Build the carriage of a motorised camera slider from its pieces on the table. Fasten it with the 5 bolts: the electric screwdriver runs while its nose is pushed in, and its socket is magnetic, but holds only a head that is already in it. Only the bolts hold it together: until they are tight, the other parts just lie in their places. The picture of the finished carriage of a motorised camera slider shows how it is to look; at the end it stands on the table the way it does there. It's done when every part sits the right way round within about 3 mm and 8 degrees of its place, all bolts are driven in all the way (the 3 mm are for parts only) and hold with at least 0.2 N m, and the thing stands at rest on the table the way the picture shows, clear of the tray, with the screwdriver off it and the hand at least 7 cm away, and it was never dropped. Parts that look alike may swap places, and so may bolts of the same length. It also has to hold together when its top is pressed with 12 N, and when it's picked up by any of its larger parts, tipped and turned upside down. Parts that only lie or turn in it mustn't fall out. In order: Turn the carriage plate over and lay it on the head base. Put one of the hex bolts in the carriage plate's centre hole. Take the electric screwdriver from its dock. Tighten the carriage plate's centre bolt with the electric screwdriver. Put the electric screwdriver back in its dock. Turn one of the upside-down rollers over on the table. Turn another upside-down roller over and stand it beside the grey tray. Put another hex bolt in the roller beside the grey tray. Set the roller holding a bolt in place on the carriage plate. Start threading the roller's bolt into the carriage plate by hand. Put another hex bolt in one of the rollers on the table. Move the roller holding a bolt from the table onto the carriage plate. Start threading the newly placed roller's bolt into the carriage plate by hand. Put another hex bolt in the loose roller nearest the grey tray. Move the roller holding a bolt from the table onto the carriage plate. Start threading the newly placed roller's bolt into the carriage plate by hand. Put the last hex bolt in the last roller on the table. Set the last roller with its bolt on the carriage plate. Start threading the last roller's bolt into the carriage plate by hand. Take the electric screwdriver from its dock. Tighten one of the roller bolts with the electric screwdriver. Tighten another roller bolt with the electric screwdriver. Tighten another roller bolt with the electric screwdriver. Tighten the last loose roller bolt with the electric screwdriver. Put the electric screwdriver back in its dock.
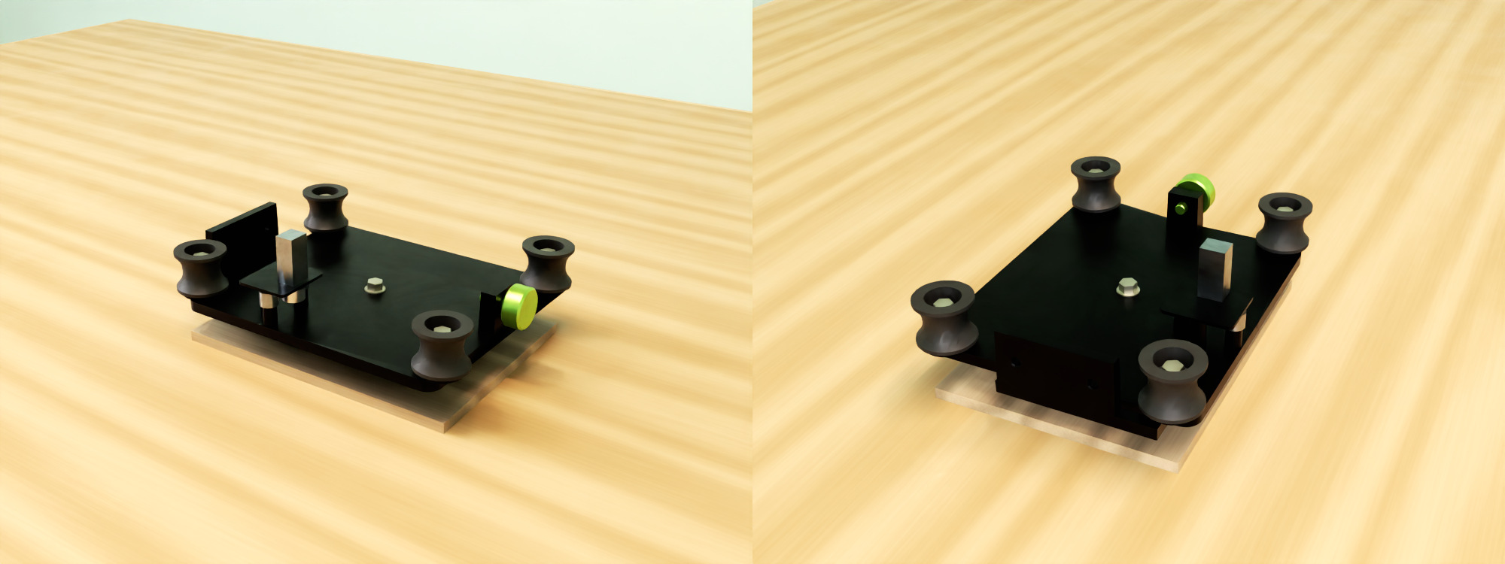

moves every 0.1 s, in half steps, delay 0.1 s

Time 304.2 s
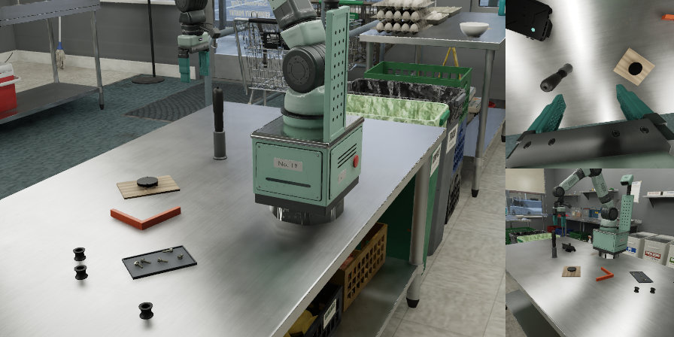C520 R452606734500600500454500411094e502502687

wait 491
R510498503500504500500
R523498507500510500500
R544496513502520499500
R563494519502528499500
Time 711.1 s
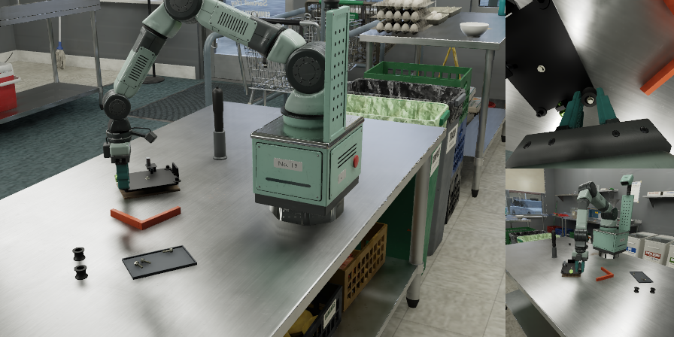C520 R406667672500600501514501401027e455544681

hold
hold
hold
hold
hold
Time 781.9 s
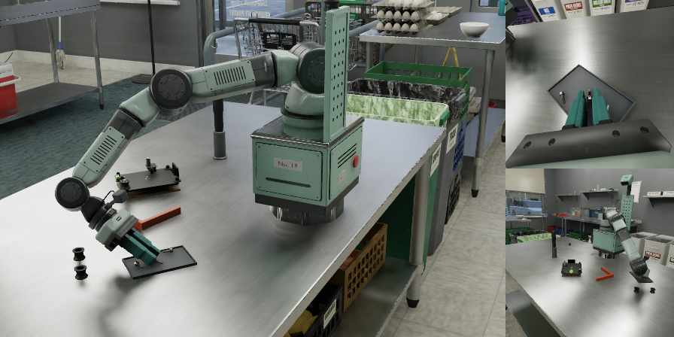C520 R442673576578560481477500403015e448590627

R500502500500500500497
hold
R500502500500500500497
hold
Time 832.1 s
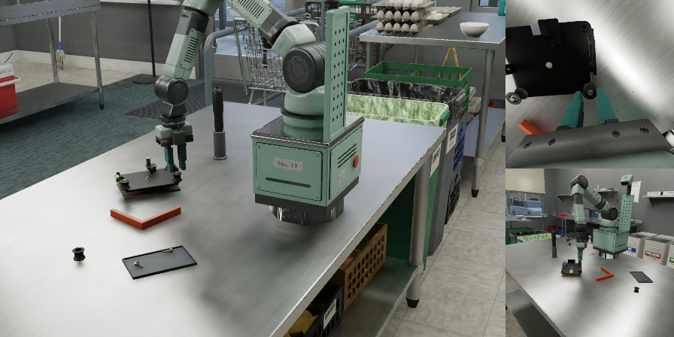C520 R441661686500600500577500563026e476532706

R500500500500394500500
R502500501500392500500e518522539
R500502500500408500500
R499506502500448500500
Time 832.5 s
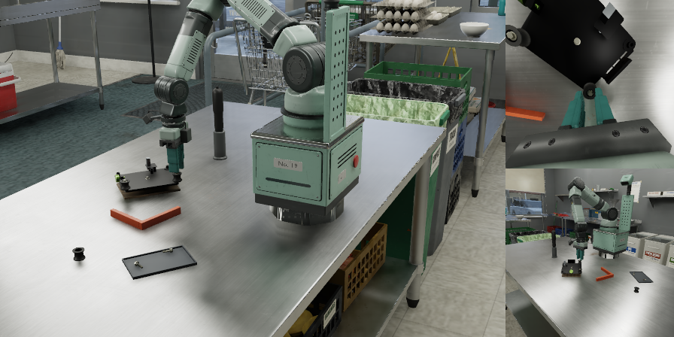C520 R441661686500600501516499599022e480536713

R499508502
R499508502
R500506500
R500506500
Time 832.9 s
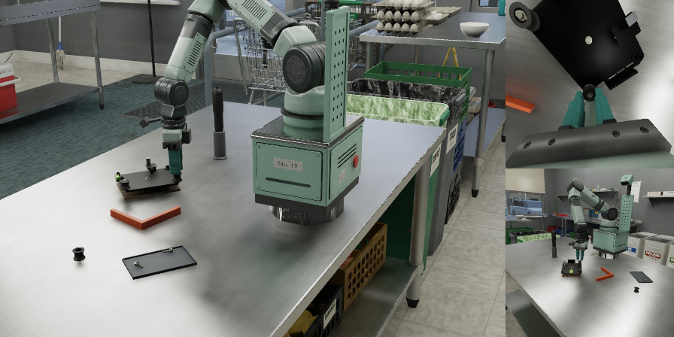C520 R441663687500600501508499600022e479537714

hold
hold
R501500498
hold
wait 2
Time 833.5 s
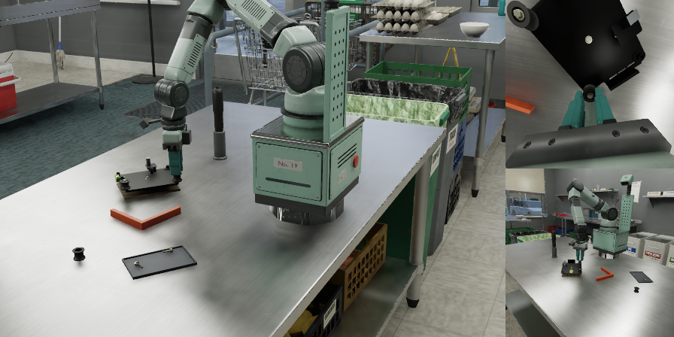C520 R441663686500600501508499600022e479538713

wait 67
R500500500498500499495
hold
R500500500500500500500
R500500500500500500495
hold
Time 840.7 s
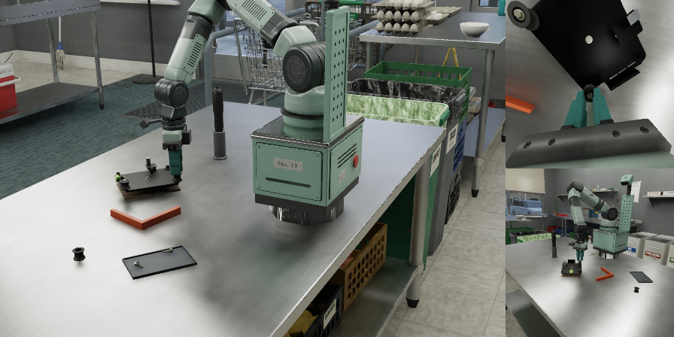C520 R441663686500600500508500600013e479538714

R499500502500500500496
hold
R500500500500500500497
hold
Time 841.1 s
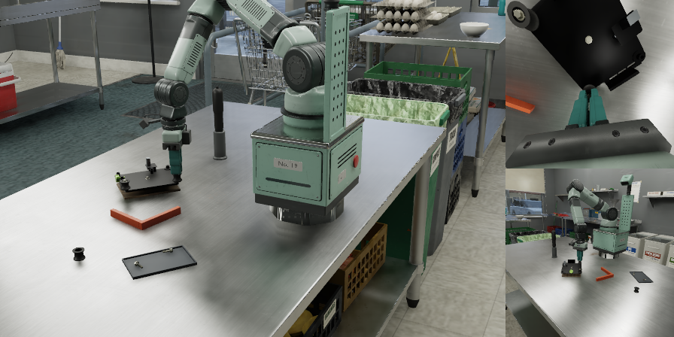C520 R441663687500600500508500600008e479538714

hold
hold
R500502500500512500500
R500502500500528500500
R500502500500560500500
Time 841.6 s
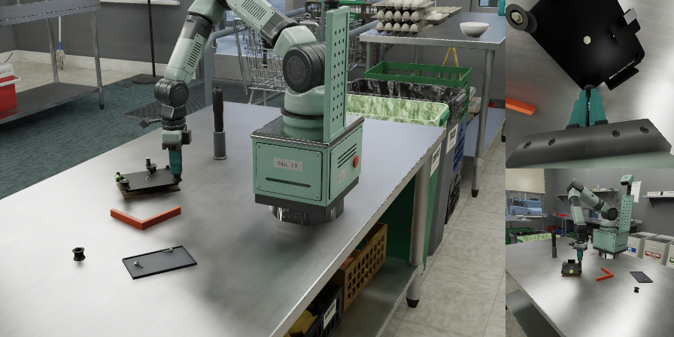C520 R441663687500600500517500599007e479537713

R500502500500590500500
R500502500500608500500
R500504500500612500500
R500502500500614500500
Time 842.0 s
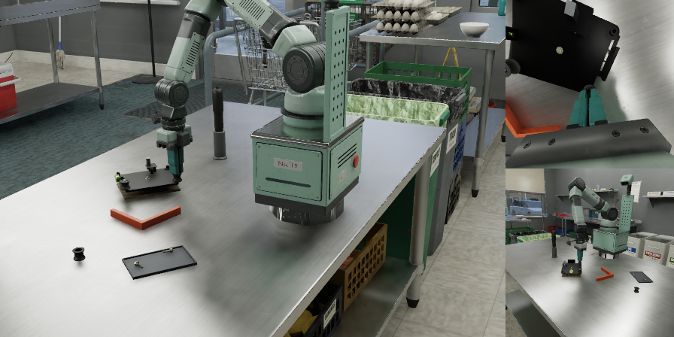C520 R441663687500600500576500565007e476534708

R500502500500614500500e482484463
R500502500500610500500
R501502498501610498500
R501502498501614498500
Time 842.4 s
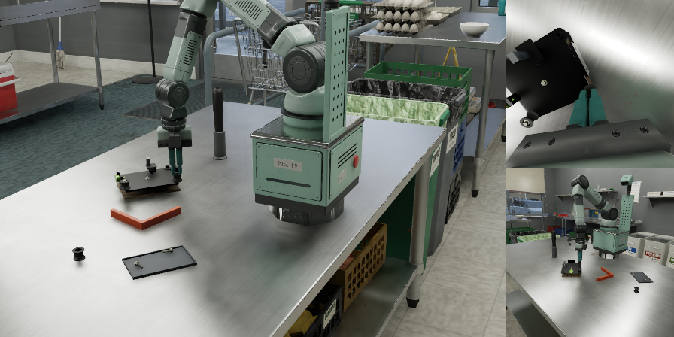C520 R441663687500600500600500490007e473531700

R501502498500612500500
R500502500500610500500
R500502500500612500500
R500502500501612498500
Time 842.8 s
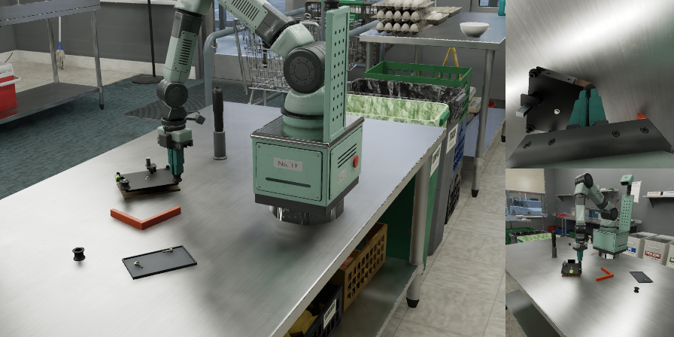C520 R441663686500600500563500423007e469528691

R500502500500612500500
R500502500500612500500
R498502499500612500500
R498502499501612498500
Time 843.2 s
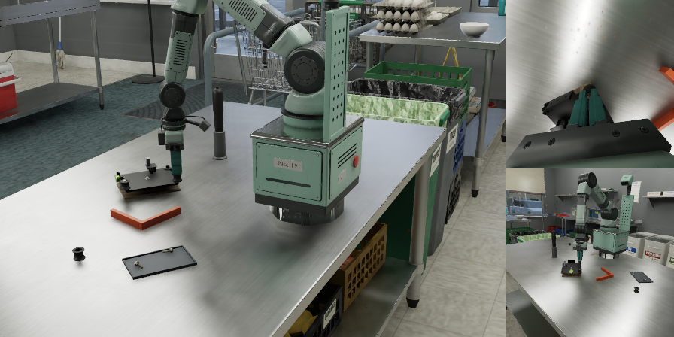C520 R441663686500600500488500401007e467527685

R500502500500610500500
R500502500500612500500
R500502500500612500500
R500502500500614500500
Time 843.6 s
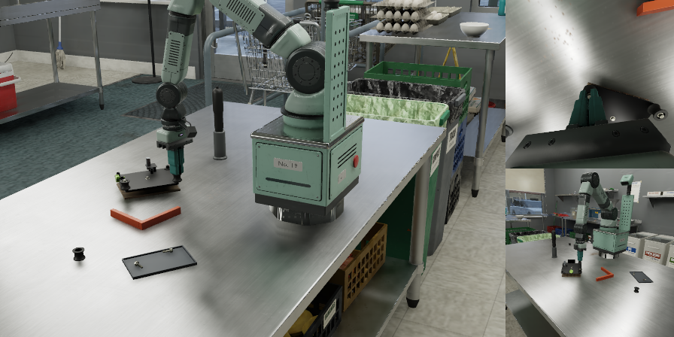C520 R441663686500600500421500438007e465527679

R500502500500612500500
R500502500500610500500
R500502500500612500500
R500502500500612500500e492502477
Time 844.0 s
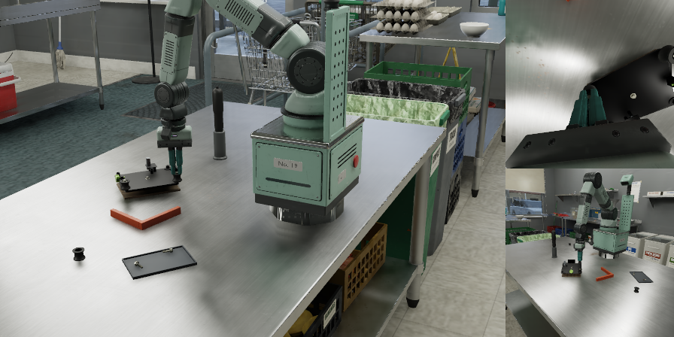C520 R441663686500600500401500513007e463527674

R500500500500612500500
R502500501501612498500
R502500501501612498500
R502500501500612500500e491506468
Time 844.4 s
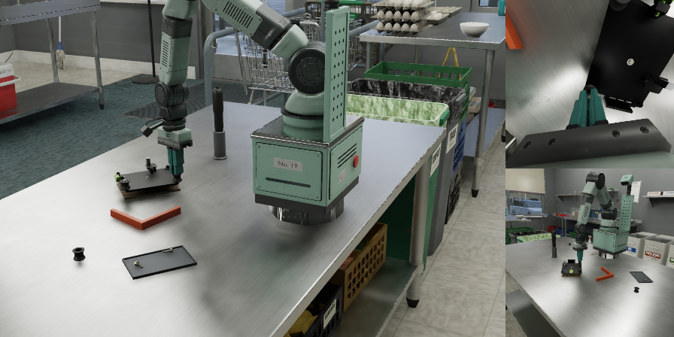C520 R441663686500600499440501580007e462528668

R502502501500610500500
R500502500501610498500e490508464
R501500498501608498500
R501500498501576498500
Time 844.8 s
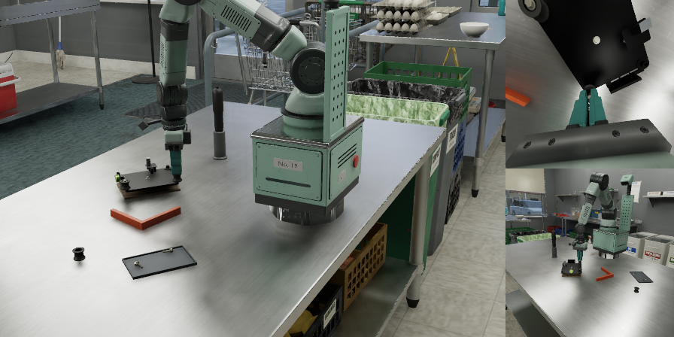C520 R441663687500600499514501599007e460529662

R501500498500534500500
hold
hold
hold
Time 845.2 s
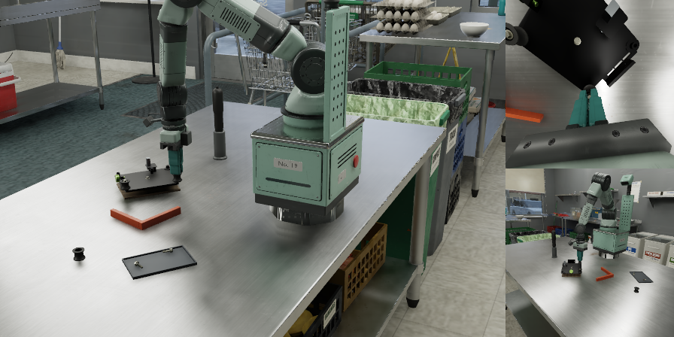C520 R441663686500600500529500596007e459530660

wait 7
R500500500
hold
hold
R500500500500500500504
hold
R500498500
R500494500
